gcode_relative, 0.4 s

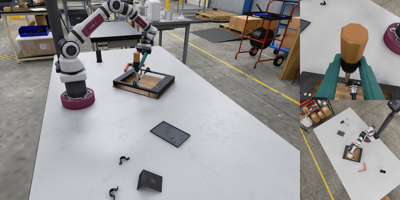R 327 -5 170, -55 -61 -58, -74 67 0, 30. Camera 53 -998 575, 29 81 -52, 94 -33 1

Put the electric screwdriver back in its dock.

G91 G1 X0.0 Y-0.4 Z-2.6 A0.0 B0.0 C0.0 S0.0
